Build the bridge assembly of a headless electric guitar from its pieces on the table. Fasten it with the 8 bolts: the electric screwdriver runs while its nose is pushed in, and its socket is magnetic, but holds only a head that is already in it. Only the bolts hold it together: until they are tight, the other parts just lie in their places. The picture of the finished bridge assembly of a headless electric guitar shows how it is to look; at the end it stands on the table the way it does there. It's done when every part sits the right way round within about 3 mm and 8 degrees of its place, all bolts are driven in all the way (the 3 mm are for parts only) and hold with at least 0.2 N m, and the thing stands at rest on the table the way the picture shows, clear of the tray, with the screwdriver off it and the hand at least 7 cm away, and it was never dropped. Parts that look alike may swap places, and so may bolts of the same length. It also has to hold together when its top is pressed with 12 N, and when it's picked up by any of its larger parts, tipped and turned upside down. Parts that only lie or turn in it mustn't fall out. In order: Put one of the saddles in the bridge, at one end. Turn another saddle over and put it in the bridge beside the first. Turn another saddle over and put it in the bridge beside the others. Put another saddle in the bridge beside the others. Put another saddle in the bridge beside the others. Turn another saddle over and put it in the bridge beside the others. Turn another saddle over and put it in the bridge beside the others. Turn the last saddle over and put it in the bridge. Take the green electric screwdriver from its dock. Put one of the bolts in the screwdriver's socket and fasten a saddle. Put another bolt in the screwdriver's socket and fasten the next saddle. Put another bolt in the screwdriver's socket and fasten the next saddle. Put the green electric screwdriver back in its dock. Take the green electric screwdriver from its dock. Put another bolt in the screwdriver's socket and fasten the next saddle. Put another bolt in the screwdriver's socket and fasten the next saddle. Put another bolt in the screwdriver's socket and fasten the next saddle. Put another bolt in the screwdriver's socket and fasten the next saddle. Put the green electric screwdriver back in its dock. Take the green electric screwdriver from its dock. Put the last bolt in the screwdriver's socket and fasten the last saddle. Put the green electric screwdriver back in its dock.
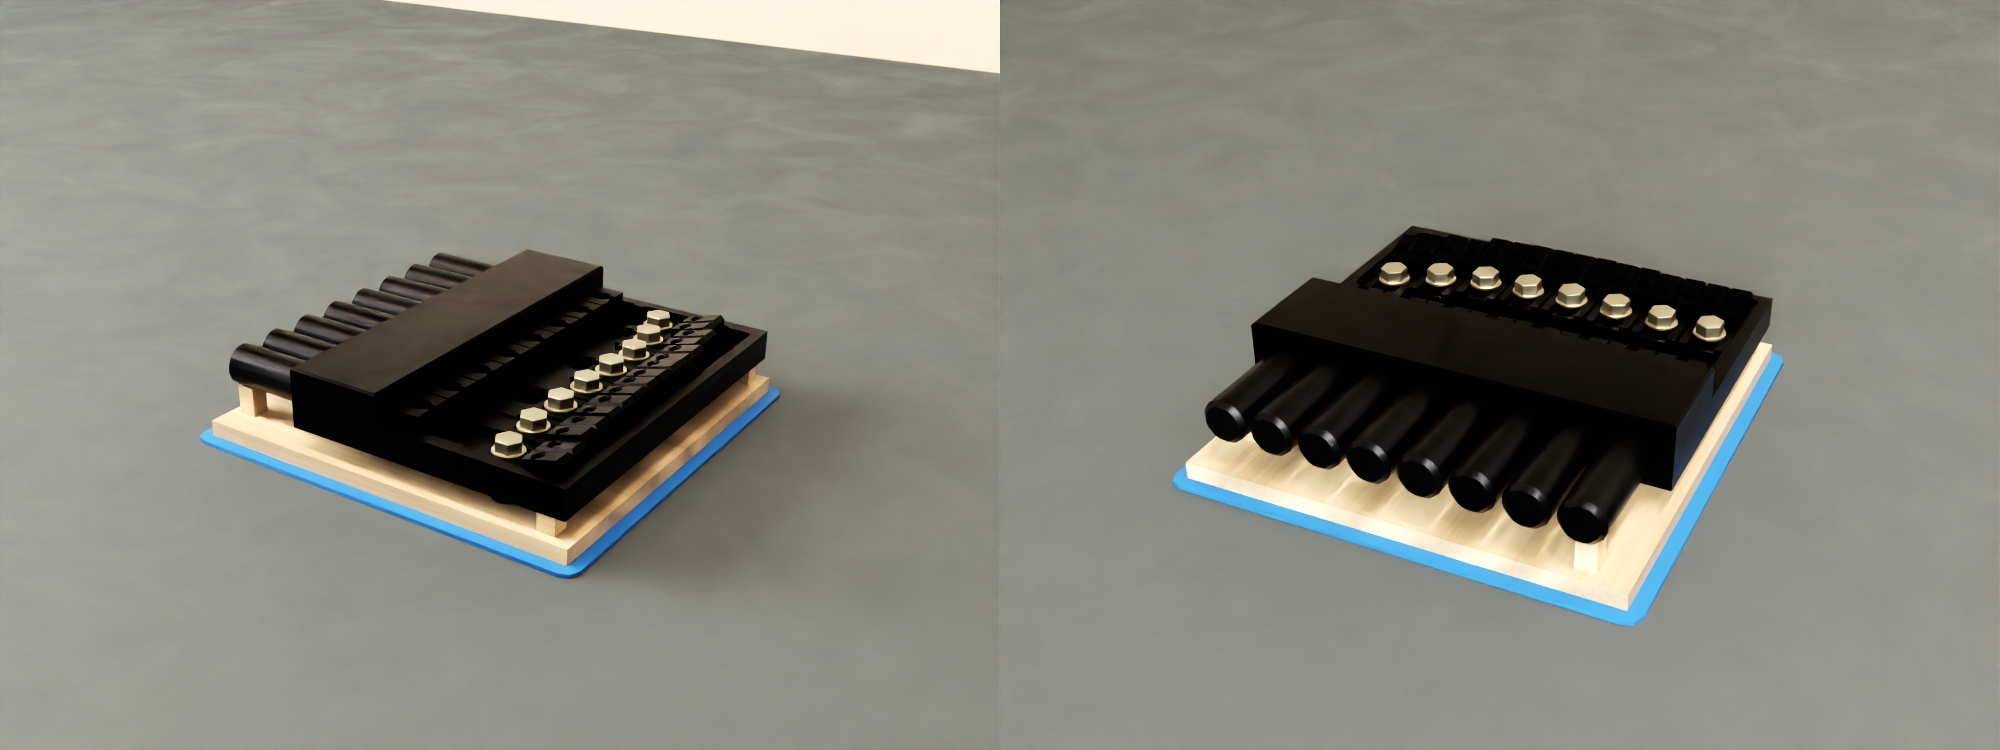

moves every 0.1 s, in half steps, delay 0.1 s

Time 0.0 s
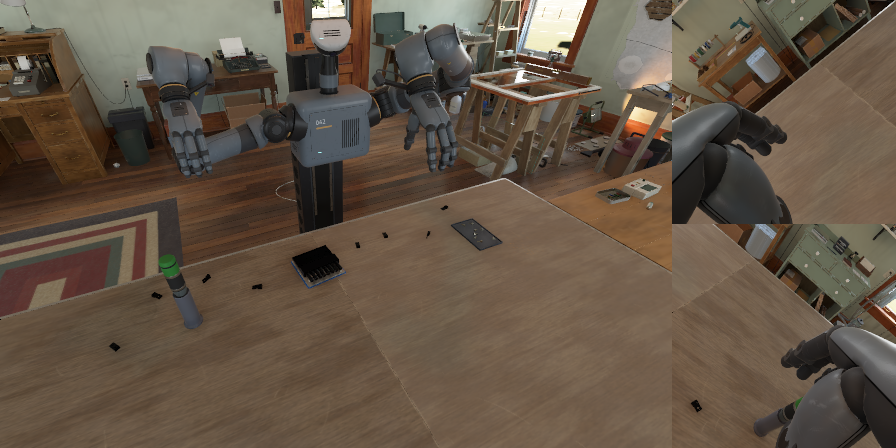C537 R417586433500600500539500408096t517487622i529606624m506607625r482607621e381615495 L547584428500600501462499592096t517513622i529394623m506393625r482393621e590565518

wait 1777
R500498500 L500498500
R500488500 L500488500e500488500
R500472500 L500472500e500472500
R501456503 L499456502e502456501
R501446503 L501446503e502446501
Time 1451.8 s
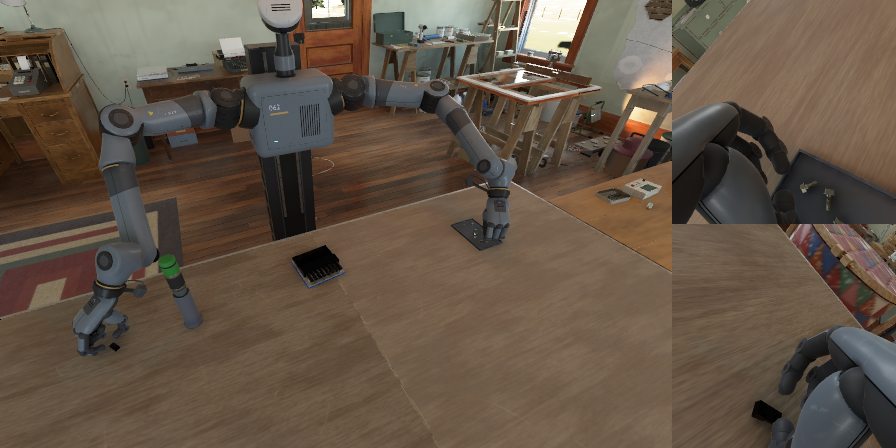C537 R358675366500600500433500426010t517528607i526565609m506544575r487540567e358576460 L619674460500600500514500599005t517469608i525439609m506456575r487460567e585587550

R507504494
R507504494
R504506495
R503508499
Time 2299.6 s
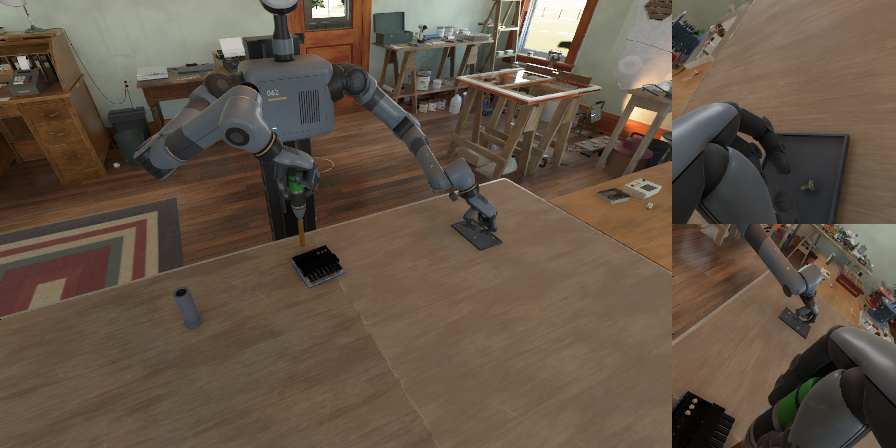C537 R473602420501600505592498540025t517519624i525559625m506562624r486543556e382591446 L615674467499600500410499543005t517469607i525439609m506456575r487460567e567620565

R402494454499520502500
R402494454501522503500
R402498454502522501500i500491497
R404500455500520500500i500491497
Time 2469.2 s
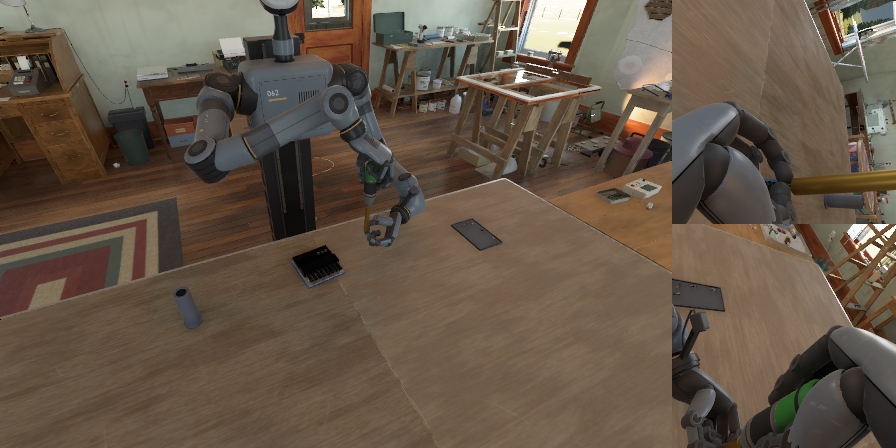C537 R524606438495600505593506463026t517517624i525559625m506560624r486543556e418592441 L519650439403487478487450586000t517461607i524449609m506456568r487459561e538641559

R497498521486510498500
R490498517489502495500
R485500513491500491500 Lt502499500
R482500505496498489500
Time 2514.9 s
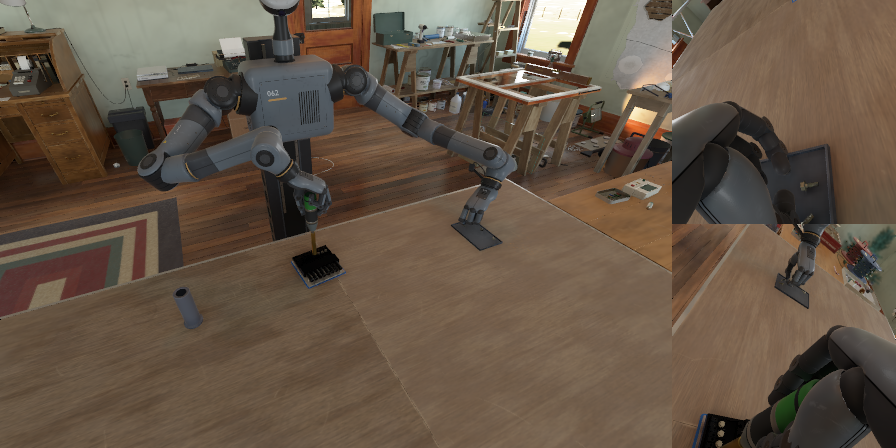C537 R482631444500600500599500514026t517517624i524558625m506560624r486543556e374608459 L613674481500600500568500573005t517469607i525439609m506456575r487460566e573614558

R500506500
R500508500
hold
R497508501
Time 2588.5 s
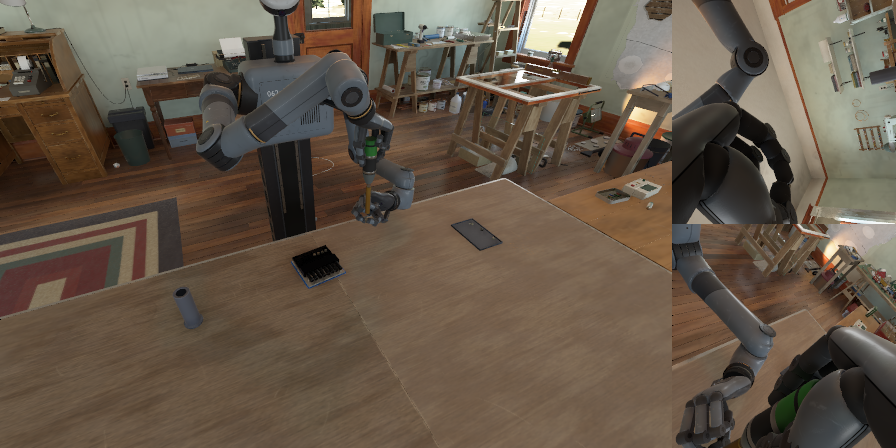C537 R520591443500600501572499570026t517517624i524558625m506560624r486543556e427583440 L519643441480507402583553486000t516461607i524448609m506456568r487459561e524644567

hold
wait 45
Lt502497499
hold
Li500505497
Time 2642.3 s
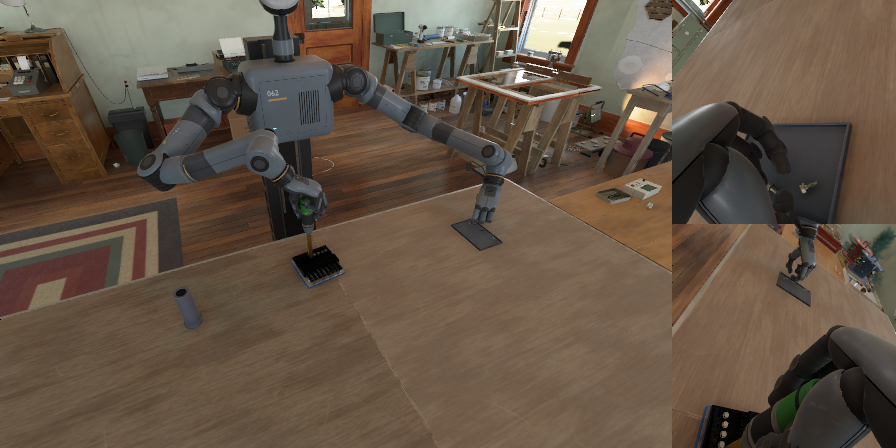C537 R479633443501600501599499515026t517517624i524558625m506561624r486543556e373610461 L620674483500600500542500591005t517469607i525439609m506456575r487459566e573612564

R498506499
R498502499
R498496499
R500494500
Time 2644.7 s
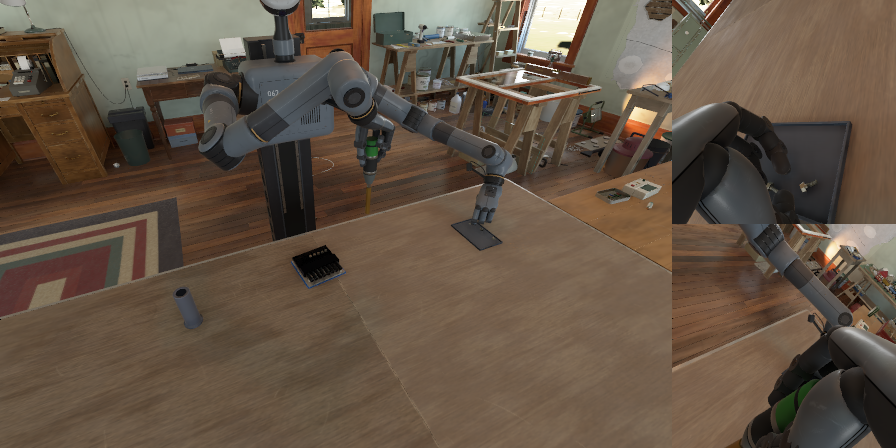C537 R520591442499600502572500570026t517517624i524558625m506561624r486543556e429583440 L620674483500600500542500591005t517469607i525439609m506456575r487459566e573612565

hold
hold
hold
hold
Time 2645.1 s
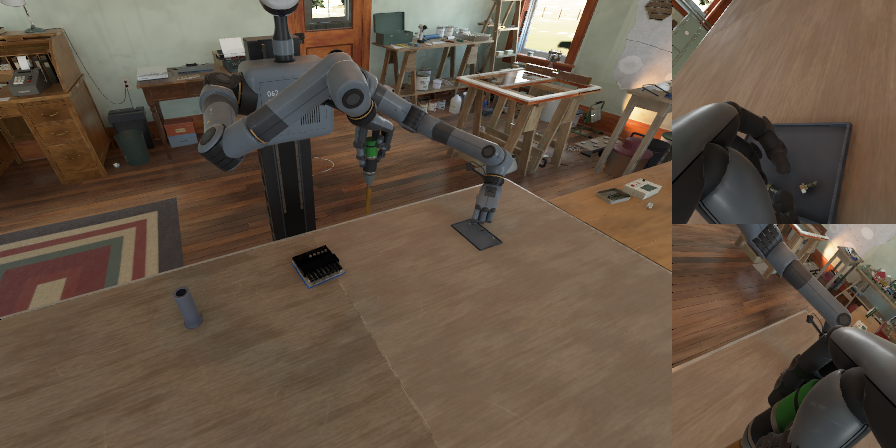C537 R520591442499600503572499569026t517517624i524558625m506561624r486543556e428583440 L620674483500600500542500591005t517469607i525439609m506456575r487459566e573612564

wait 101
Rm500483491
hold
hold
hold
hold
hold
hold
hold
hold
hold
hold
hold
hold
hold
hold
hold
hold
hold
hold
hold
hold
hold
hold
hold
hold
hold
hold
hold
hold
hold
hold
hold
hold
hold
hold
hold
hold
hold
hold
hold
hold
hold
hold
hold
hold
hold
hold
hold
hold
hold
hold
hold
hold
Rt501529492
hold
hold
hold
hold
hold
hold
hold
hold
hold
hold
hold
hold
hold
hold
hold
hold
hold
hold
hold
hold
hold
hold
hold
hold
hold
hold
hold
Rt501529493
hold
hold
hold
hold
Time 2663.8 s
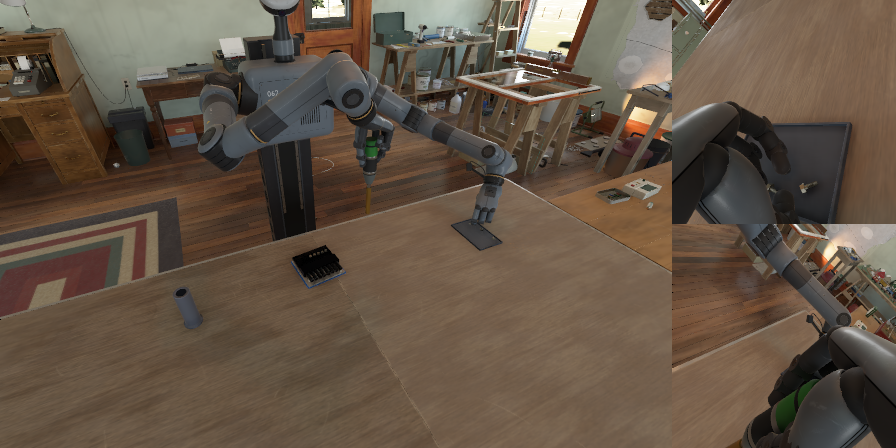C537 R520591442499600503572499569026t517517624i524558625m506561624r486543556e428584440 L620674483500600500542500591005t517469607i525439609m506456575r487459566e573612564

hold
hold
hold
hold
hold
hold
hold
hold
hold
hold
hold
hold
hold
hold
hold
hold
hold
Ri500490496
hold
hold
hold
hold
hold
hold
Rt502530493
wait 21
Rt502530492
hold
hold
hold
hold
hold
hold
hold
hold
hold
hold
hold
hold
hold
hold
hold
Rt503530492
hold
hold
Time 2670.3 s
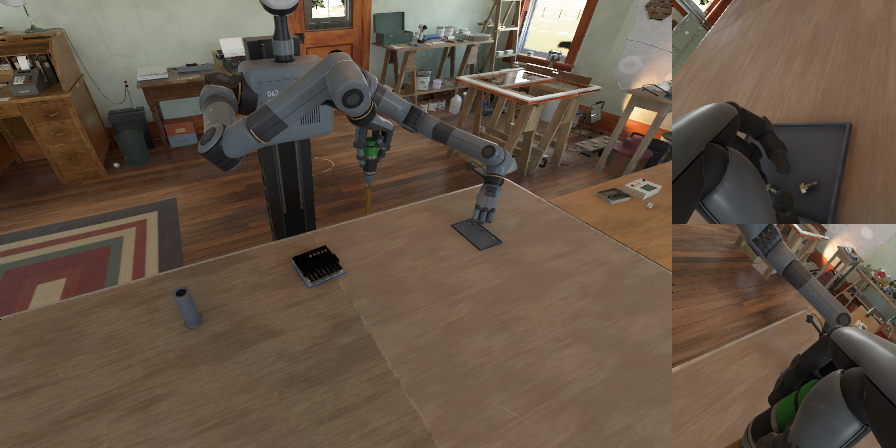C537 R520591442499600503572499569026t517517624i524558625m506561624r486543556e428584440 L620674483500600500542500591005t517469607i525439609m506456575r487459566e573612564

hold
Rt501529492
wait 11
Rt500529492
hold
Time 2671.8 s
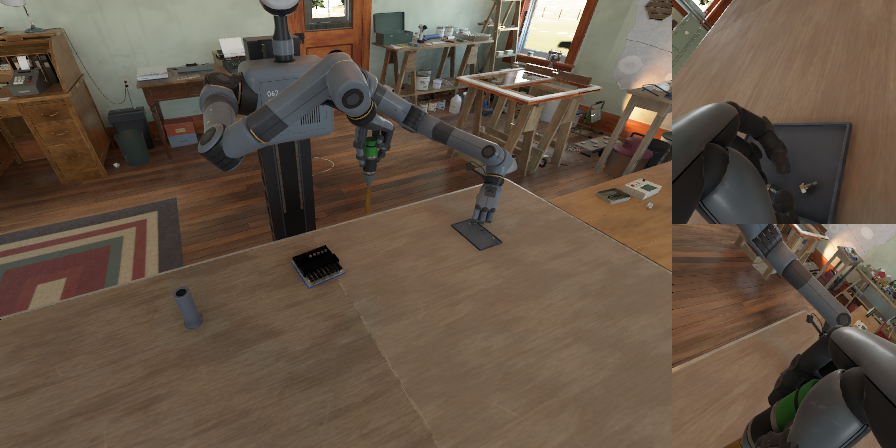C537 R520591442499600503572499569025t518517624i525558625m506561624r486543556e428584440 L620674483500600500542500591005t517469607i525439609m506456575r487459566e573612564

hold
hold
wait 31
Ri500490497
hold
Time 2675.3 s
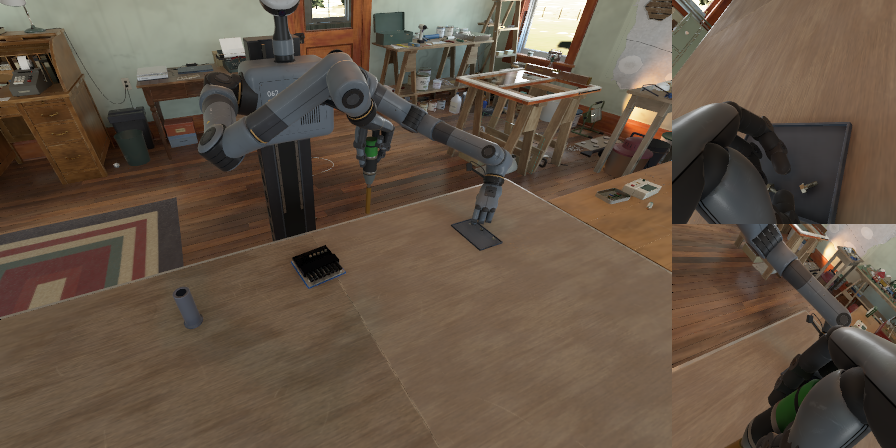C537 R520591442499600503572499569026t517517624i524558625m506561624r486543556e428584440 L620674483500600500542500591005t517469607i525439609m506456575r487459566e573612564

Rt502529492
hold
hold
hold
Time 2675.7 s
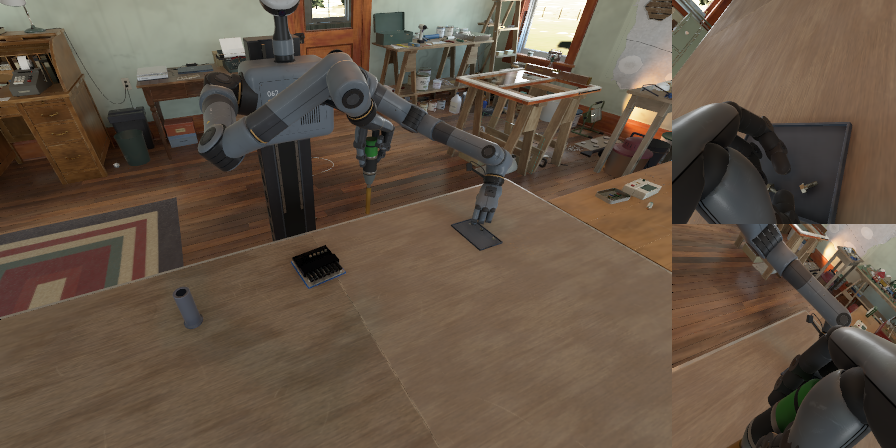C537 R520591442499600503572499569025t517517624i524558625m506561624r486543556e428584440 L620674483500600500542500591005t517469607i525439609m506456575r487459566e573612564

hold
hold
hold
hold
hold
hold
hold
hold
hold
hold
hold
hold
hold
hold
hold
hold
hold
hold
hold
hold
hold
hold
Rt501529493
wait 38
Lt500498500i500501500
L497502501500498500500m500500499
L494504504500496500500m500500498r500500499
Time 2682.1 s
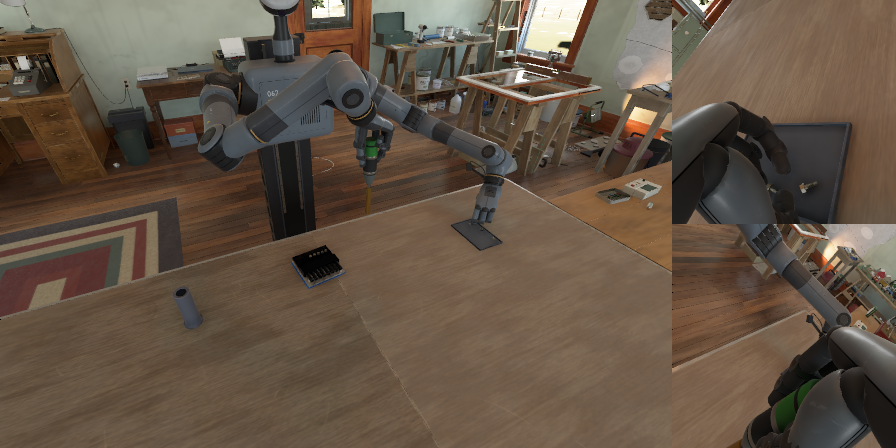C537 R520591442499600503572499569026t517517624i524558625m506561624r486543556e428584440 L620674483500600500542500591004t517468607i525439609m506456575r487459566e573612564

L491504505500494500500m500500497r500500498
L491504505500494500500i500501500r500500497
L491506505500494500500
L491506505500494500500t500499500m500500499
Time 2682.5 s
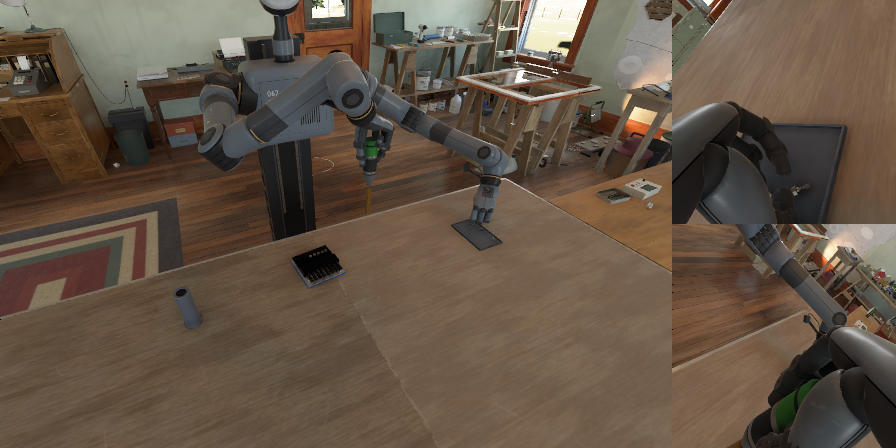C537 R520591442499600503572499569026t517517624i524558625m506561624r486543556e428584440 L619675484500600500538500592002t517467607i525440609m506456572r487459564e572612567

L492504503500496500500
L492504503500496500500m500500503r500500503
L495506502500496500500
L497508501m500500503
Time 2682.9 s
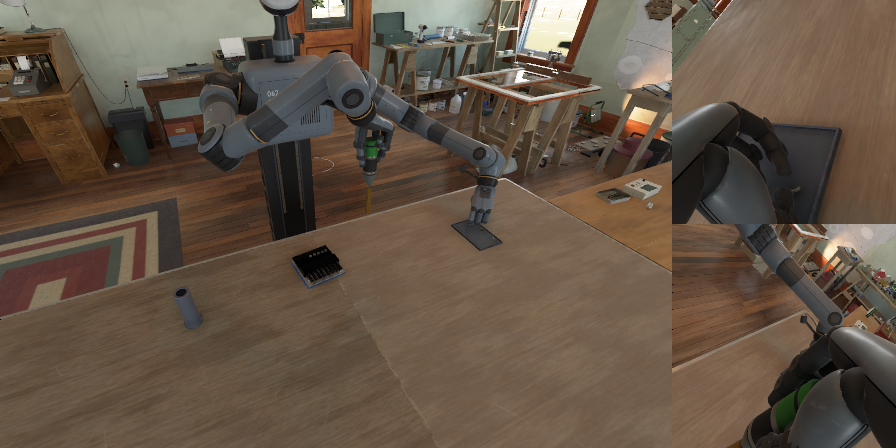C537 R520591442499600503572499569026t517517624i524558625m506561624r486543556e428584440 L617676484500600500535500594001t517466607i525440609m506456573r487459565e571613569

L499508502
Ri500490496 L500508500t500501500
L500506500
L500504500
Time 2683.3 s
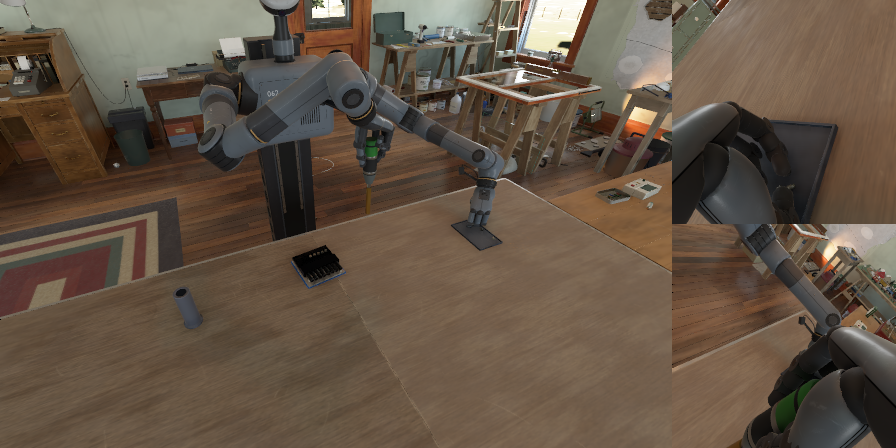C537 R520591442499600503572499569026t517517624i524558625m506561624r486543556e428584440 L617678484500600500534500594002t517466607i525440609m506456575r487459566e571614569

hold
L499502502
L499502502
L499504502
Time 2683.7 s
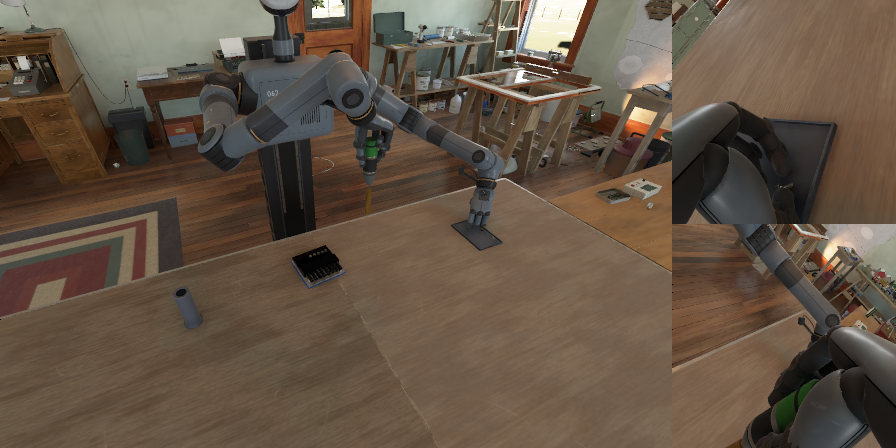C537 R520591442499600503572499569026t517517624i524558625m506561624r486543556e428584440 L617679485500600500534500594002t517467607i525440609m506456575r487459566e571614569

L499504502
L498504499
Rt502530492 L500506500
L500500500t500500501
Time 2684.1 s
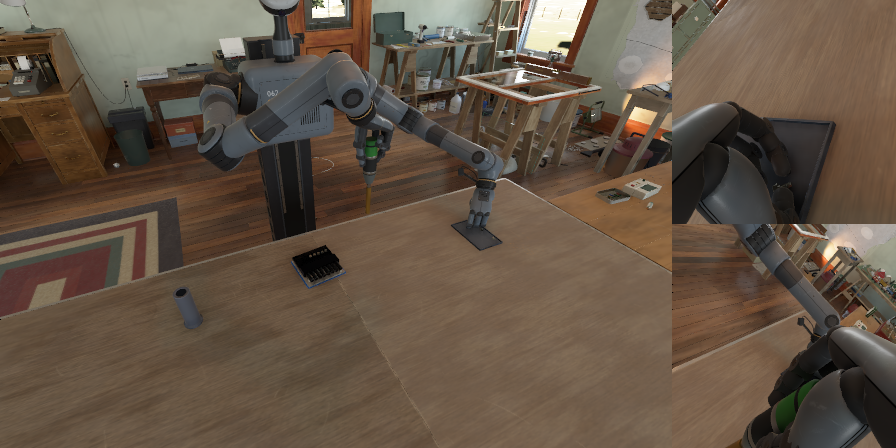C537 R520591442499600503572499569026t517517624i524558625m506561624r486543556e428584440 L617679484500600500534500594002t517467607i525441608m506456575r487459566e570614569

L499498502i500500501
hold
Lt500500501
hold
hold
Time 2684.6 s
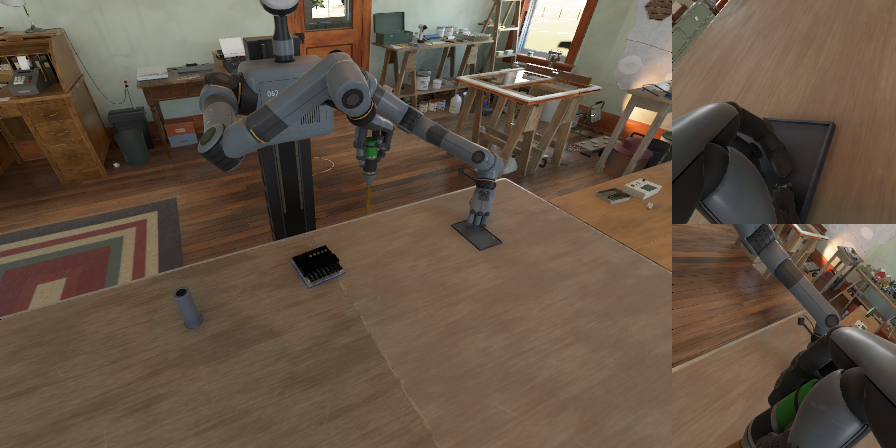C537 R520591442499600503572499569026t517517624i524558625m506561624r486543556e428584440 L617679485500600500534500594001t517466608i525441609m506456575r487459566e570614569

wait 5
Lt501498500i500503500
Lt500495500i499505500
Li499505500
Lt500496500i500506500
Lt500497500
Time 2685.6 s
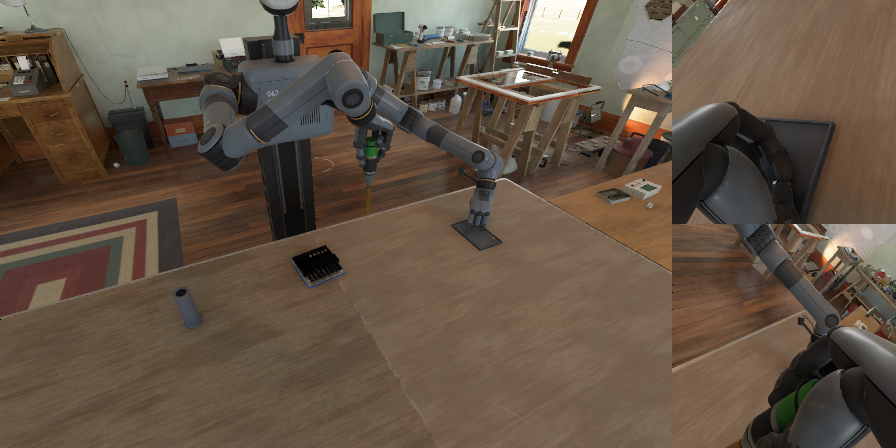C537 R520591442499600503572499569026t517517624i524558625m506561624r486543556e428584440 L617679485500600500534500594000t517462608i525446609m506456575r487459566e571614569

Lt500496500
Lt500499498i500502498
L500502500t501498498i500503497m500500498r500500498
Lm500500497r500500497
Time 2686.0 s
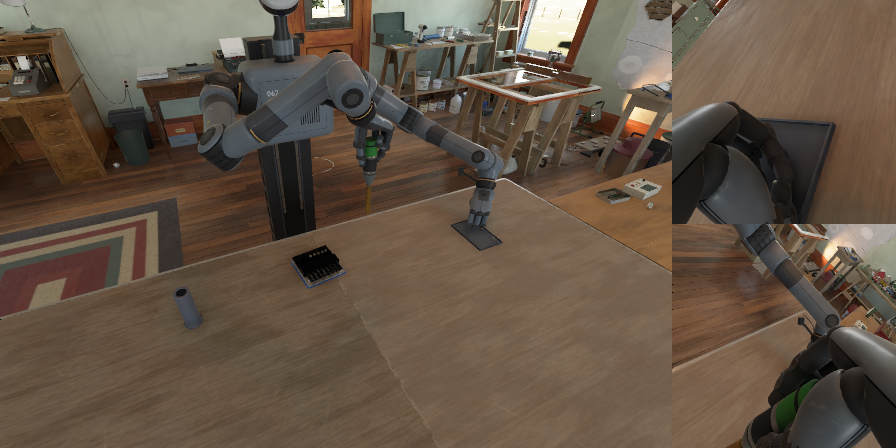C537 R520591442499600503572499569026t517517624i524558625m506561624r486543556e428584440 L617679485500600500534500594000t517461608i524448609m506456575r487459566e570614569

Lt501495498i499505498
Lm500500497r500500497
Lt501494498m500500497r500500497
Lt502496498i500504498m500500497
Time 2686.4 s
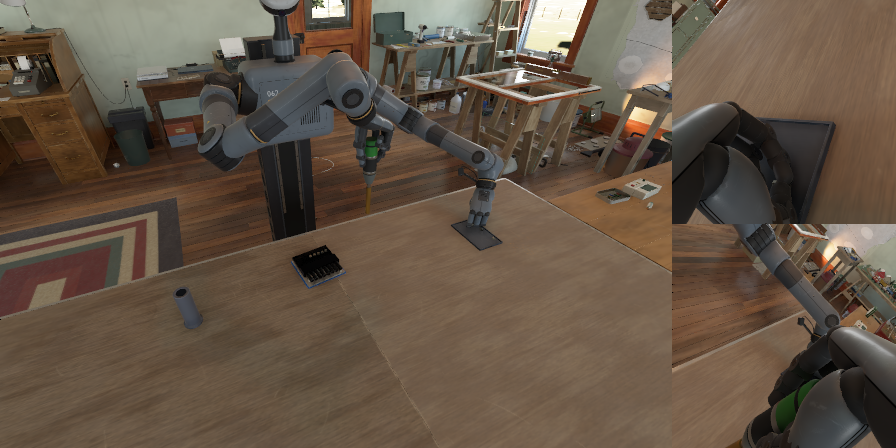C537 R520591442499600503572499569026t517517624i524558625m506561624r486543556e428584440 L617679485500600500534500594000t516461607i524449609m506456571r487459562e570614569

Lm500500497r500499498
hold
Lm500500499
hold
Lm500500501r500500501
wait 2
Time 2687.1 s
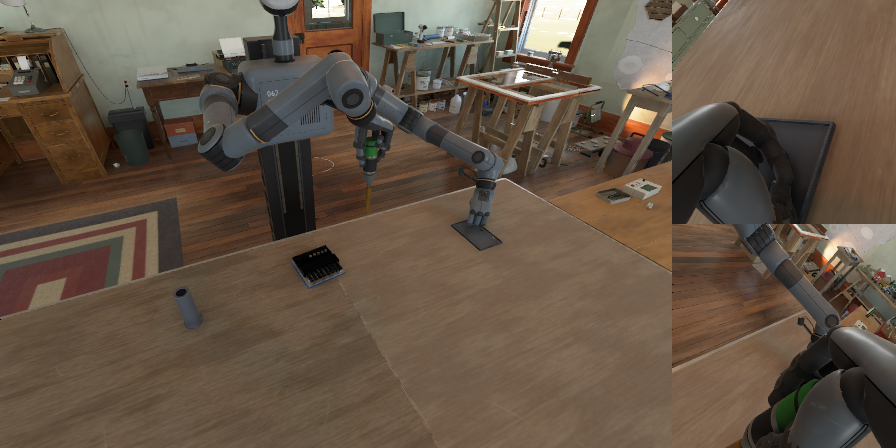C537 R520591442499600503572499569026t517517624i524558625m506561624r486543556e428584440 L617679485500600500534500594000t517461607i524449609m506456568r487458561e571614569

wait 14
L500496500
L500492500
L500488500
L498484499
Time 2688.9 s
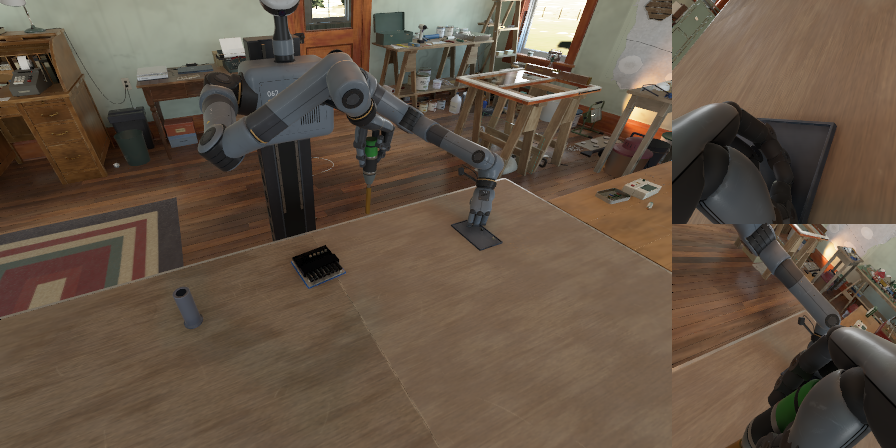C537 R520591442499600503572499569026t517517624i524558625m506561624r486543556e428584440 L617679485500600500534500594000t517461607i524449609m506456568r487458561e571614569

L497476501
L496472500498500499500
L482476496493504497500
L466482492488508493500
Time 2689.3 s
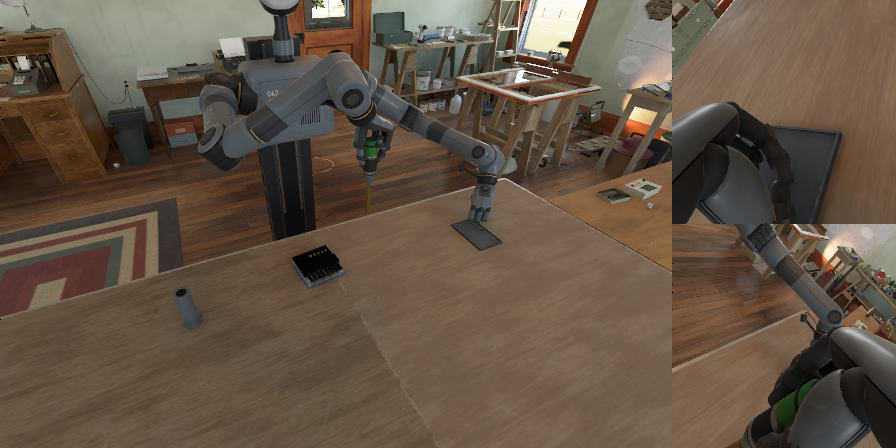C537 R520591442499600503572499569026t517517624i524558625m506561624r486543556e428584440 L617674484500600500534500594000t517461607i524449609m506456568r487458561e571613571

L447482485482514487500
L436478482477516483500
L429478482474518484500
L429478482473518486500
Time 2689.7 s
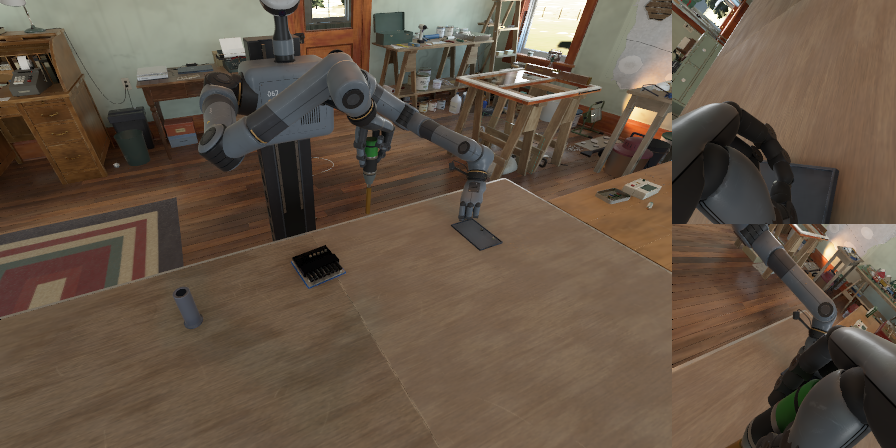C537 R520591442499600503572499569026t517517624i524558625m506561624r486543556e428584440 L607670481508599487543508590000t517461607i524449609m506456568r487458561e567614579

L430480480473518486500
L430482480472518485500
L429482482471518487500
L429480482472518490500
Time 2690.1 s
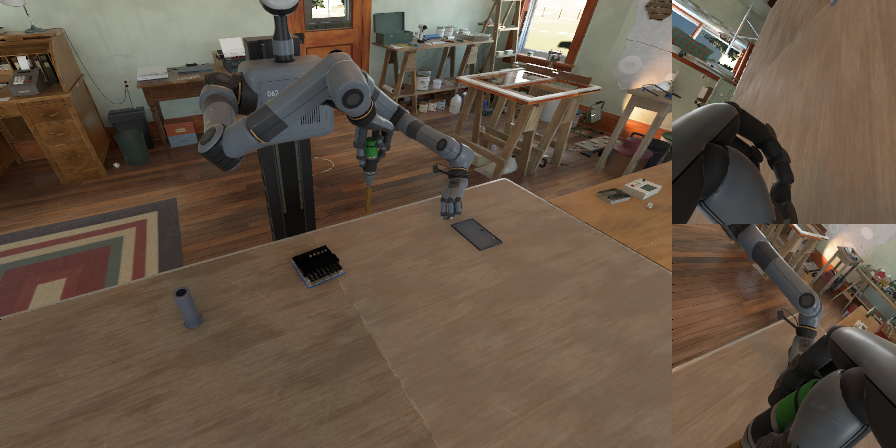C537 R520591442499600503572499569026t517517624i524558625m506561624r486543556e428584440 L592666477516593466556520581000t517461607i524449609m506456568r487458561e560618587

L432482481472518490500
L433482479471518492500
L433478479471518492500
L433476479470518493500
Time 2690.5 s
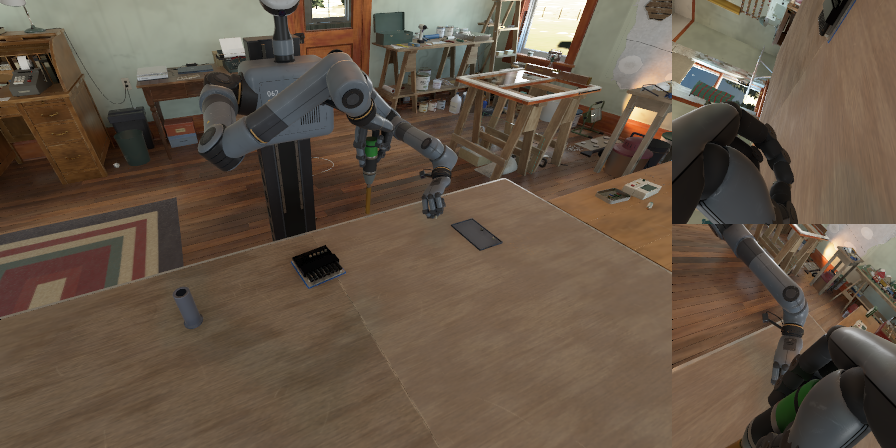C537 R520591442499600503572499569026t517517624i524558625m506561624r486543556e428584440 L578662472517582445568531567000t517461607i524449609m506456568r487458561e552623591

L433478479470518493500
L433480479469518495500
L431482478469518495500
L431482478469518497500
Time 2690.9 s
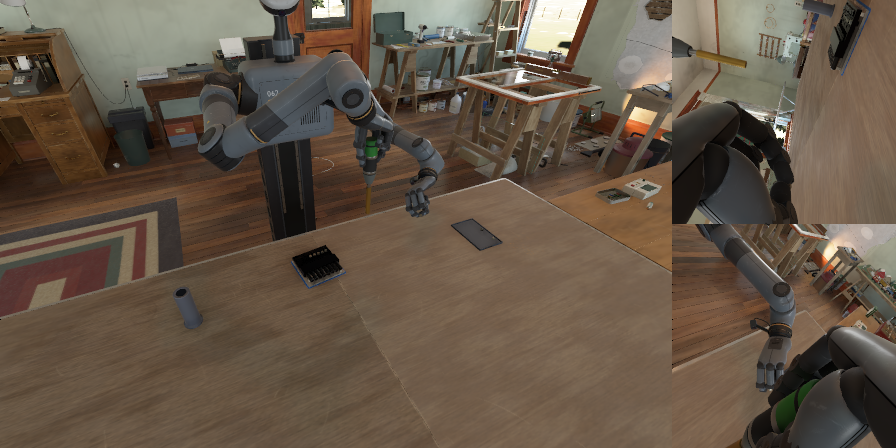C537 R520591442499600503572499569026t517517624i524558625m506561624r486543556e428584440 L564657466513567427577540550000t517461607i524449609m506456568r487458561e544628592

L431480478469518497500
L429480477469518497500
L432480476470518500500
L434482477470518500500i500504497
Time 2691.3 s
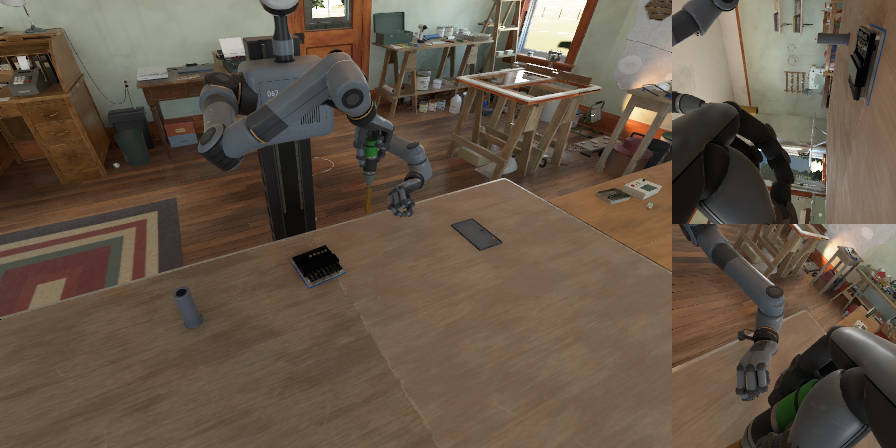C537 R520591442499600503572499569026t517517624i524558625m506561624r486543556e428584440 L549652461504547412583547529000t517461607i524449609m506456568r487458561e536634589

L435482478469518501500
L434480477471520502500e475522467
Rt503530492 L434480477471520502500t502496499
L435482478470518504500
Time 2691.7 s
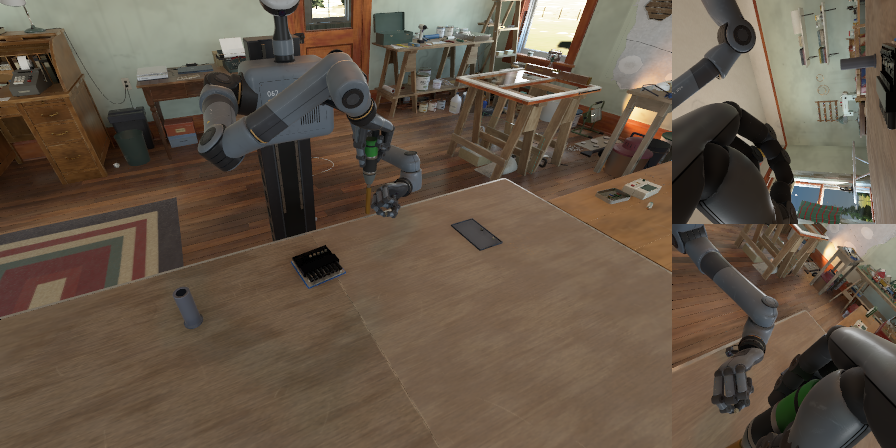C537 R520591442499600503572499569026t517517624i524558625m506561624r486543556e428584440 L534648455492526404585551507000t517461607i524449609m506456568r487458561e529639583

L445486482474514504500
L457490483481510503500
Rt501529492 L471492467490506502500
L482494451e515508456
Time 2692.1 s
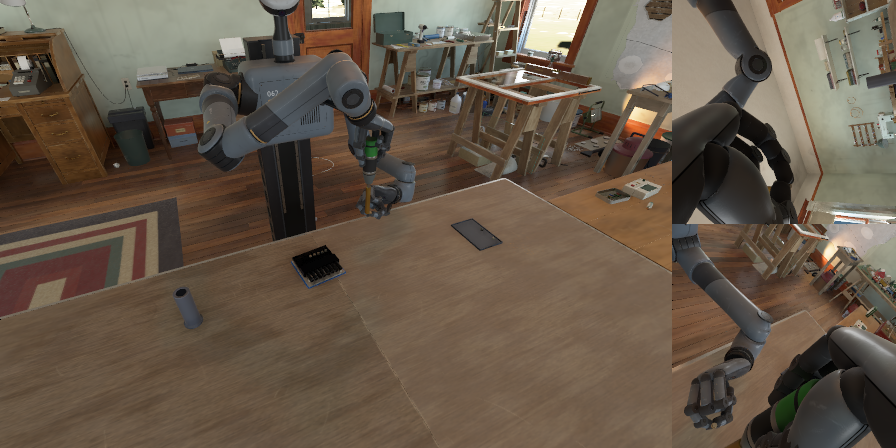C537 R520591442499600503572499569025t518517624i524558625m506561624r486543556e428584440 L522644450481508402584553488000t517460607i524449609m506456568r487458561e524643575

L492496453
L495498467
L497496483
hold
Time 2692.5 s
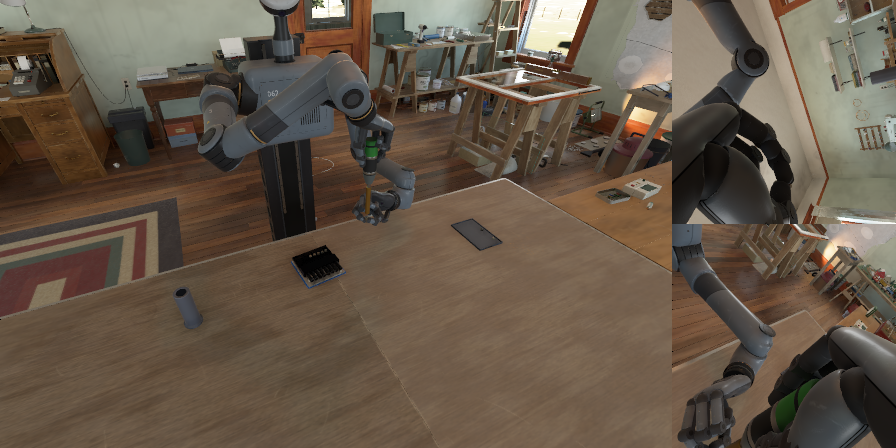C537 R520591442499600503572499569025t518517624i524558625m506561624r486543556e428584440 L519644441480506402583553486000t517460607i524449609m506456568r487458561e526644568

hold
hold
hold
hold
hold
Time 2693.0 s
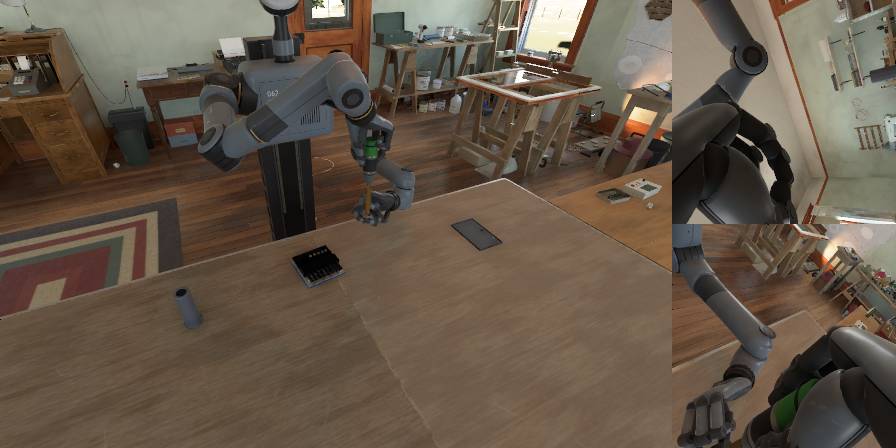C537 R520591442499600503572499569025t518517624i524558625m506561624r486543556e428584440 L519643441480506402584553487000t517460607i524449609m506456568r487458561e526644567

hold
hold
Rt500529492
hold
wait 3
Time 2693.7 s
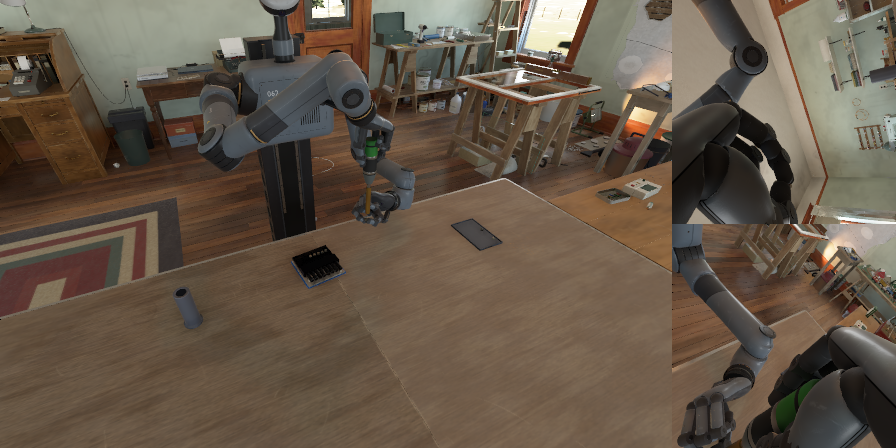C537 R520591442499600503572499569025t517517624i524558625m506561624r486543556e428584440 L519643441480506402584553487000t517460607i524449609m506456568r487458561e526644567

hold
hold
hold
hold
hold
hold
hold
hold
hold
hold
hold
hold
hold
hold
hold
hold
hold
hold
Rt502529493
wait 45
Rt501530492
hold
hold
hold
hold
hold
hold
hold
hold
hold
hold
hold
hold
hold
hold
hold
hold
hold
hold
hold
hold
hold
hold
hold
hold
hold
hold
Rt502530493
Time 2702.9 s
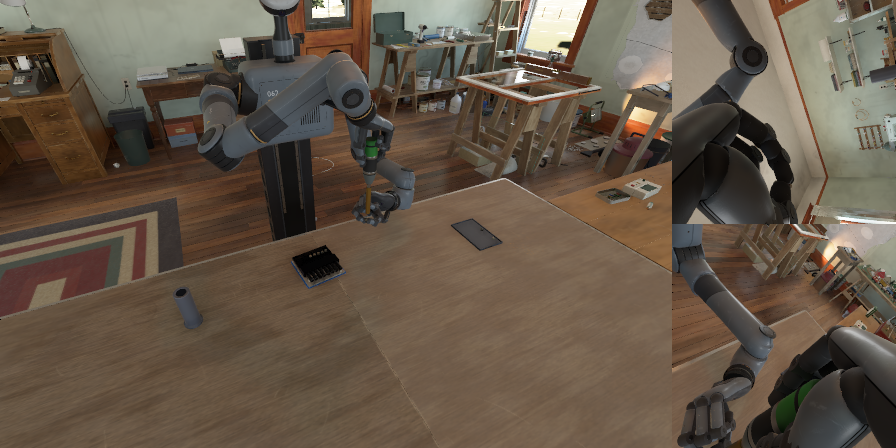C537 R520591442499600503572499569026t517517624i524558625m506561624r486543556e428584440 L519643441480506402584553487000t517460607i524449609m506456568r487458561e526644567

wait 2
Rt502530492
hold
L500498500
L502490495
L503482488
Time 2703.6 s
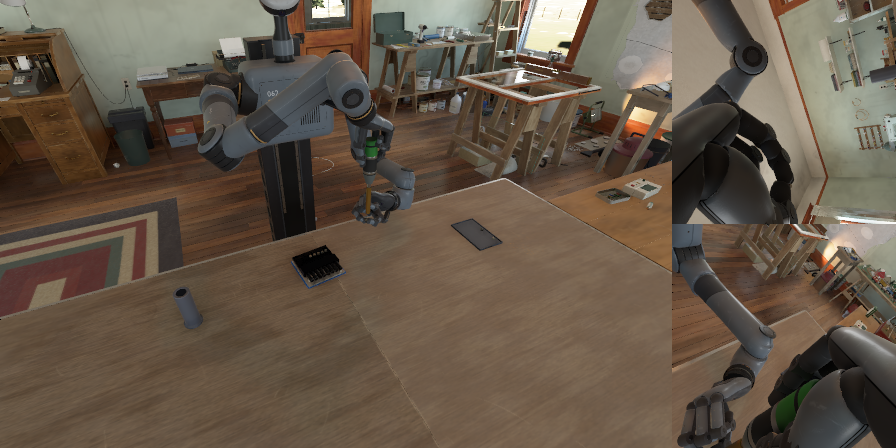C537 R520591442499600503572499569025t517517624i524558625m506561624r486543556e428584440 L519643441480506402584553487000t517460607i524449609m506456568r487458561e526644567

L502478490
L499478497
L499482502
L501486503
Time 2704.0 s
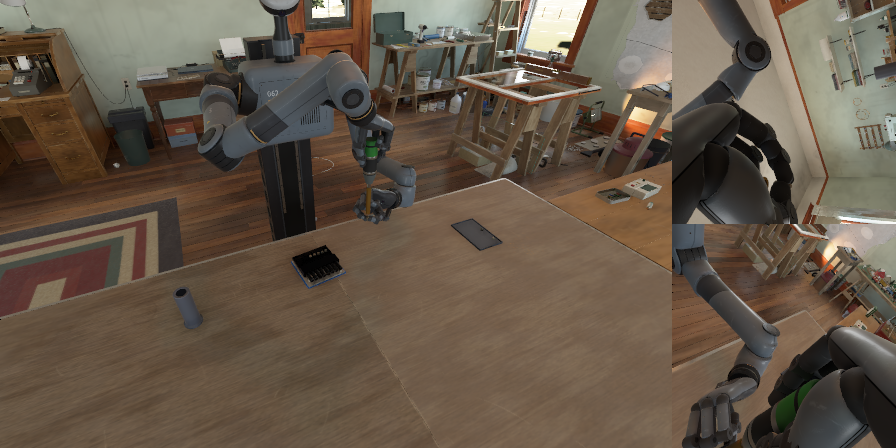C537 R520591442499600503572499569025t517517624i524558625m506561624r486543556e428584440 L520639439480506402584553487000t517460607i524449609m506456568r487458561e527644566

L502490501t502497499
L500494500
hold
Li500505497
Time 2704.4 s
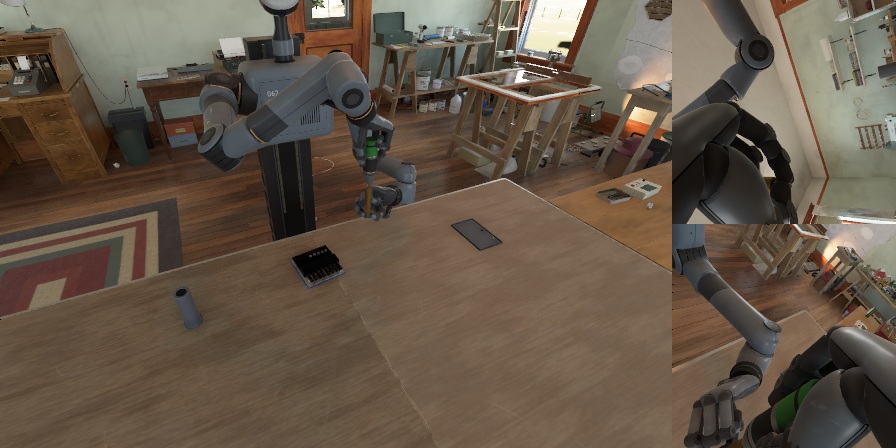C537 R520591442499600503572499569025t517517624i524558625m506561624r486543556e428584440 L520637439480506402584553487000t517460607i524449609m506456568r487458561e528644566

hold
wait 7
R500498500500512500500
R503500499500526500500
R503500499500532500500
